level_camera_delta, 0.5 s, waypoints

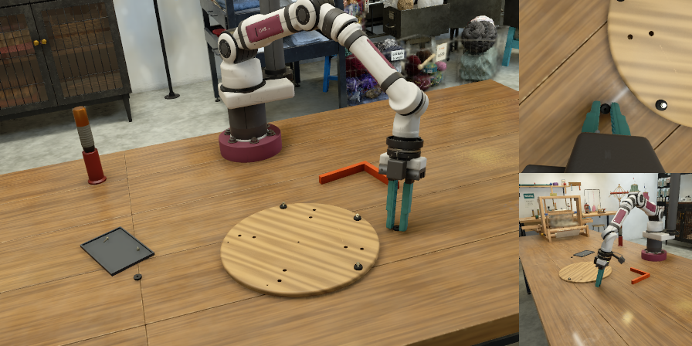R 212 620 964, -13 97 -22, -83 1 56, 15. Camera 634, -5 45 89, 99 10 0

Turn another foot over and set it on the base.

R485483486502499500497
